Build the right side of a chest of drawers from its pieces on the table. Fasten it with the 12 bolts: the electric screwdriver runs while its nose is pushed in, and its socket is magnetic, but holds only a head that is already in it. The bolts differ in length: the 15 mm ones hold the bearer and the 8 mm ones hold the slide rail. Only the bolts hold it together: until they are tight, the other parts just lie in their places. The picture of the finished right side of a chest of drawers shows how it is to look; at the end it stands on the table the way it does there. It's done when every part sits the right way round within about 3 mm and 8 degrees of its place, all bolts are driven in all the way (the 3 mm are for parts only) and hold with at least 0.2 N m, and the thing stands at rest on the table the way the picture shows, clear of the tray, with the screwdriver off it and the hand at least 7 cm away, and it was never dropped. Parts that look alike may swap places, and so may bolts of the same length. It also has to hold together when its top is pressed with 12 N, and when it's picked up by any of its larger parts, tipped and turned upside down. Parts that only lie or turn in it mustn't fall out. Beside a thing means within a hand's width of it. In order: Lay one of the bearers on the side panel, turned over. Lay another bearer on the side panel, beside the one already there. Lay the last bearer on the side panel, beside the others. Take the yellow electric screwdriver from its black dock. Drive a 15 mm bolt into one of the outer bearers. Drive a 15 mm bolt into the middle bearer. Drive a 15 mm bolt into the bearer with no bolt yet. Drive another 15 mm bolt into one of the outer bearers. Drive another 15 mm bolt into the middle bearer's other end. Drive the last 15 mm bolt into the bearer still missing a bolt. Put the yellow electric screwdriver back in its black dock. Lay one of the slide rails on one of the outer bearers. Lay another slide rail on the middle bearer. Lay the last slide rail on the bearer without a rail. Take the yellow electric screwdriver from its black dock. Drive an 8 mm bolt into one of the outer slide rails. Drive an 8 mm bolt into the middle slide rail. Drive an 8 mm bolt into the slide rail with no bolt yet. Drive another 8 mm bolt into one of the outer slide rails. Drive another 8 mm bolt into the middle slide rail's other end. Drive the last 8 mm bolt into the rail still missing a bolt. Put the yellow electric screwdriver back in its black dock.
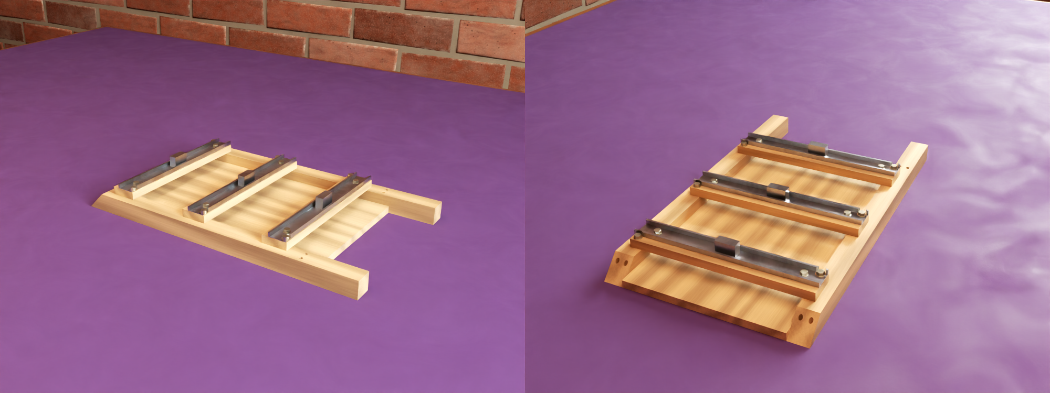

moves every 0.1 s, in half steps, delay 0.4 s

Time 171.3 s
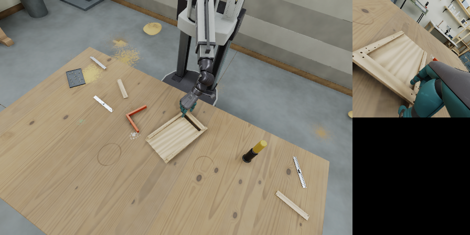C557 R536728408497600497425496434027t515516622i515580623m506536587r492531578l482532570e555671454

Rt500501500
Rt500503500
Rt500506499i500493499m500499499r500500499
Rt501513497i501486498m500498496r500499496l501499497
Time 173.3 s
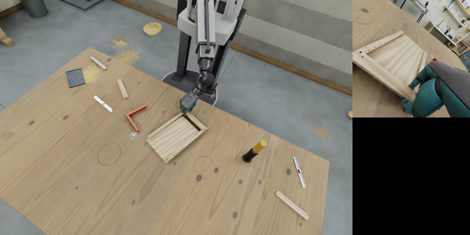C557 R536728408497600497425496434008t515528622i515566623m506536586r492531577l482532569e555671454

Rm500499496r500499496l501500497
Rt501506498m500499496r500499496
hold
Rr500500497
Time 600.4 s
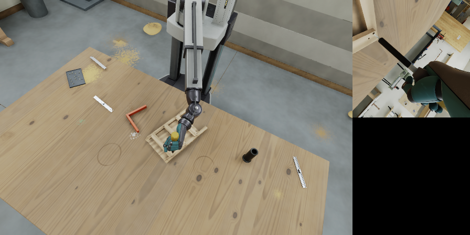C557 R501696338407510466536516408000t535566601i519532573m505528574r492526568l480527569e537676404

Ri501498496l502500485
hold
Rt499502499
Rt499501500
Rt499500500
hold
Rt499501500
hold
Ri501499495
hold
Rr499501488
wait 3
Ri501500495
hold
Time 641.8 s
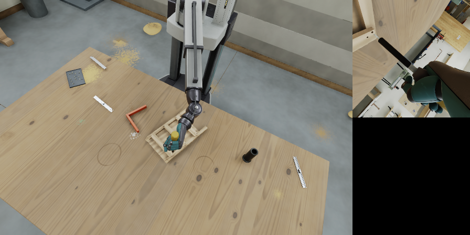C557 R501695338407510466536516408000t536565601i519531574m505528574r492526568l480527568e537675404

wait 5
Ri501500496
hold
hold
hold
hold
Rt499502499i501499496r500501489
hold
hold
hold
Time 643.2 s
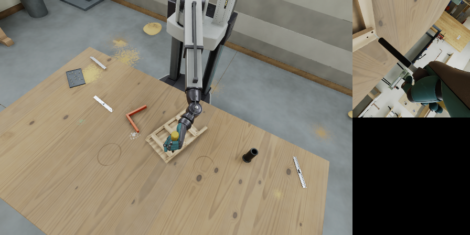C557 R501695338407510465536516408000t536565601i519532573m505528574r492526568l480527569e537675404

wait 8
Ri501498496
Rt498502500
hold
hold
hold
Rt498503498r500502489
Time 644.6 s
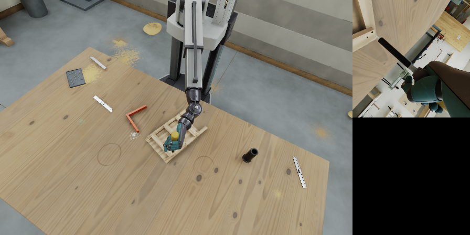C557 R501695338407510465536516408000t536565602i519531574m505528574r492526568l480527569e537675404

hold
hold
Ri500499496
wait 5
Ri501499496
hold
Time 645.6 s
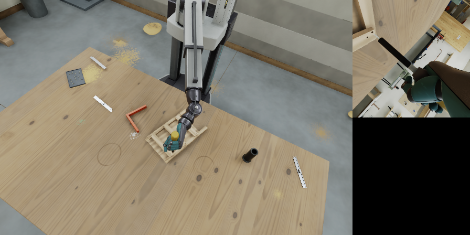C557 R501695338407510466536516408000t536565602i519531573m505528574r492526568l480527569e537675404

Rl503501484
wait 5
Rt498503498
hold
Rl502500485
Rr499501489
hold
Ri502500496
hold
hold
hold
Rt499503499
hold
Ri501499496
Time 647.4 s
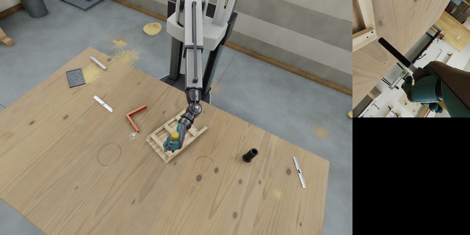C557 R501695338407510466536516408000t536565601i519532574m505528574r491526568l480527569e537675404

hold
hold
hold
Rt498502498r500502489
Ri500499496
hold
Ri500498496
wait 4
Rt498502500
hold
hold
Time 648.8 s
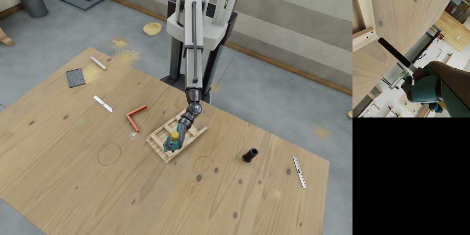C557 R501695338407510466536516408000t536565601i519531573m505528574r492526568l480527569e537675404

hold
Ri501499497
hold
Rt499503498
hold
hold
Ri501500496
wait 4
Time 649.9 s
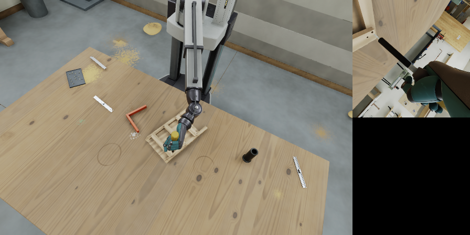C557 R501695338407510466536516408000t536565602i519532573m505528574r492526568l480527569e537675404

hold
hold
hold
hold
Ri501499497
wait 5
Rt498503498
hold
R498500498
Rt498503499
R498502498
R496502498l502500484
R496502498
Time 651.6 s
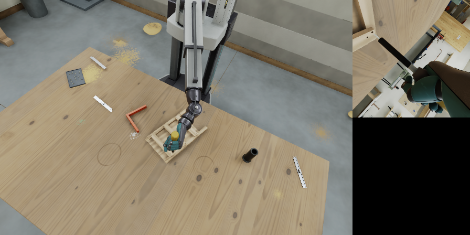C557 R501695338407510465536515408000t536566601i519532574m505528574r492526568l480527569e537675404

hold
R498500502i501498496
R498500502
hold
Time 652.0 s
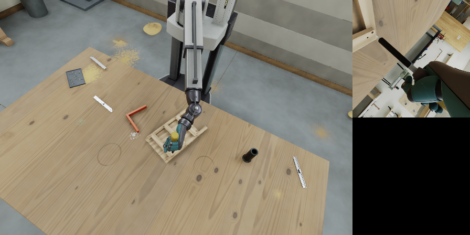C557 R501696338407510466536516408000t536566602i519532574m505528574r492526568l480527569e537676404

Rr500502488
Ri501499496
Rt498502499l503501484
hold
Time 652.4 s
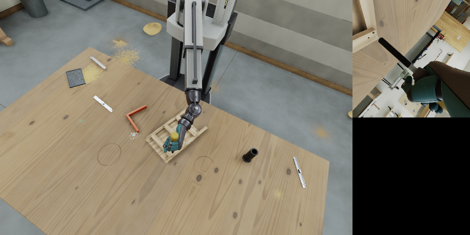C557 R501696338407510466536516408000t536565602i519531574m505528574r492526568l480527568e537676404

hold
hold
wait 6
Rt499503498l502500484
hold
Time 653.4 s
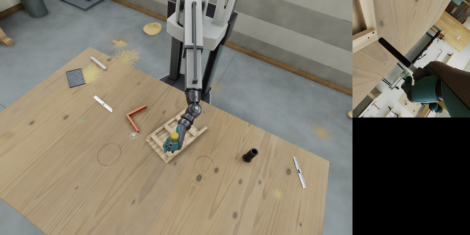C557 R501696338407510466536516408000t536565602i519531574m505528574r492526568l480527569e537676404

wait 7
Ri501500496
Rt498503499
hold
hold
hold
hold
hold
Rt498502498r499501489
Ri500499496
hold
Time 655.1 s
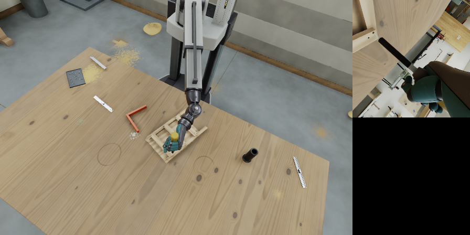C557 R501696338407510465536516408000t536566602i519532573m505528574r492526568l480527569e537676404

Rt498502499
hold
hold
Ri501498497
hold
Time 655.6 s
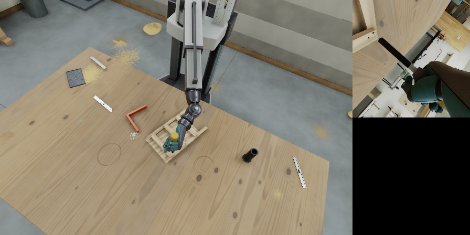C557 R501696338407510466536516408000t536565601i519531574m505528574r491526568l480527569e537676404

hold
Rt499502500
hold
Ri501499496r500502488
hold
hold
hold
Rt498503498
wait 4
Ri501500496
hold
hold
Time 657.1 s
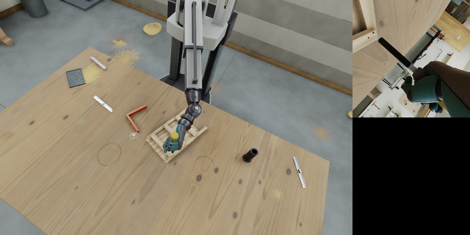C557 R501696338407510466536516408000t536565602i519531573m505528574r492526568l480527568e537676404

hold
hold
hold
hold
hold
hold
Rt499503498
Ri501499496
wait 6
Rt498502499r500501489
hold
hold
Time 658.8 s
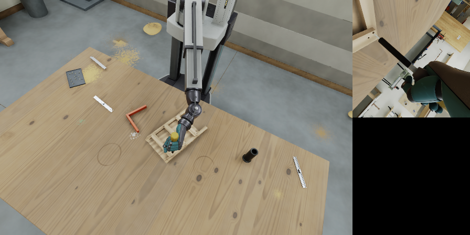C557 R501696338407510466536516408000t536566601i519532573m505528574r492526568l480527568e537676404

Ri501498497
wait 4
Ri501499496
hold
hold
Rr500502489l503501484
hold
hold
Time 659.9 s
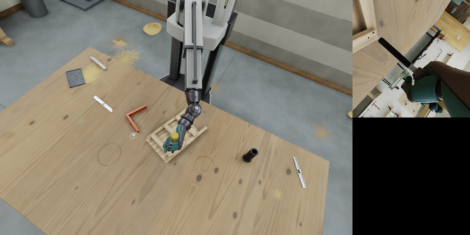C557 R501696338407510466536516408000t536565602i519531574m505528574r492526568l480527569e537676404

hold
hold
hold
Ri501500496l502500485
hold
hold
hold
hold
Rt498503499
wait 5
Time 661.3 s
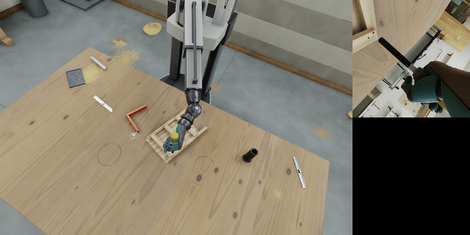C557 R501696338407510466536516408000t536565602i519532573m505528574r492526568l480527569e537676404

hold
Ri501499496
R498500500
R500502500
R500502498r499501489
R500504498
R498504498
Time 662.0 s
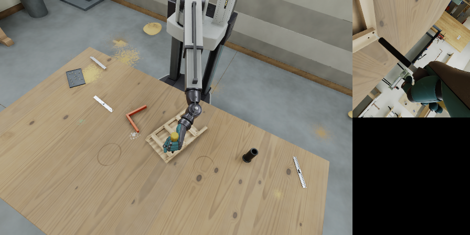C557 R501696338407510466536516408000t536565602i519532573m505528574r492526568l480527569e537676404

R498504500t498502498
R498504500i500498497
hold
R498502502
